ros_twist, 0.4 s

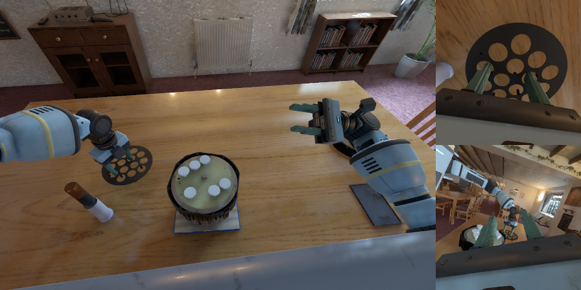R 475 -246 324, -1 97 26, 87 -12 48, 46. L 581 294 62, 0 0 -100, 81 -59 0, 64. Base. Camera 147 -9 628, 65 -8 -75, -12 -99 0

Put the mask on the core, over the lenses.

right_twist: {linear: {x: 0.000, y: 0.000, z: 0.000}, angular: {x: 0.00, y: 0.00, z: 0.00}}
right_gripper: {position: 0.046}
left_twist: {linear: {x: 0.000, y: 0.000, z: 0.001}, angular: {x: 0.00, y: 0.00, z: 0.00}}
left_gripper: {position: 0.054}
cmd_vel: {linear: {x: -0.085, y: 0.000}, angular: {z: -0.001}}
